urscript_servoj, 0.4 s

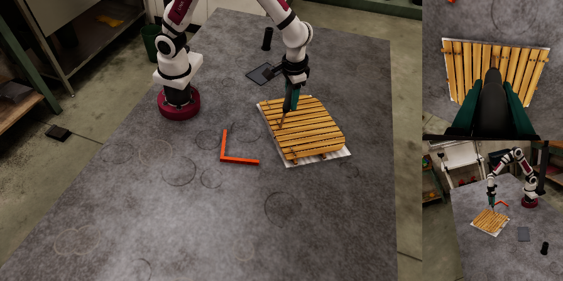R joints 2 23 107 -4 49 -57, 415 13 162, 15 11 -98, -57 82 0, 34. Camera 403 -648 745, -23 56 -79, 93 38 0
servoj([0.0339, 0.3929, 1.8665, -0.0618, 0.8617, -0.9867])
rq_move(145)

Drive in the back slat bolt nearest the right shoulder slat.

servoj([0.0325, 0.4013, 1.8695, -0.0603, 0.8501, -0.9833])
rq_move(177)
